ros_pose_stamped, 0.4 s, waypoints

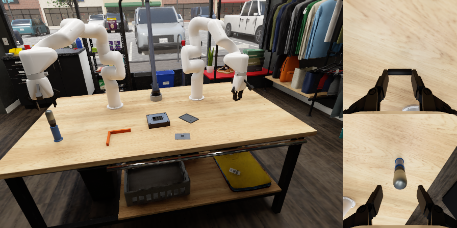R 466 -621 223, 0 -1 -100, 29 -96 1, 70. L 324 549 100, 1 -1 -100, 45 -89 1, 48. Camera 1522 -112 629, -88 14 -45, 17 98 -4
right_pose: {position: {x: 0.4656, y: -0.6212, z: 0.2228}, orientation: {x: 0.990, y: 0.144, z: 0.000, w: 0.004}}
right_gripper: {position: 0.0702}
left_pose: {position: {x: 0.3237, y: 0.5486, z: 0.0998}, orientation: {x: 0.973, y: 0.231, z: 0.003, w: 0.006}}
left_gripper: {position: 0.0482}

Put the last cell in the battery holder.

left_pose: {position: {x: 0.3498, y: 0.4139, z: 0.1143}, orientation: {x: 1.000, y: 0.009, z: -0.003, w: 0.023}}
left_gripper: {position: 0.0447}
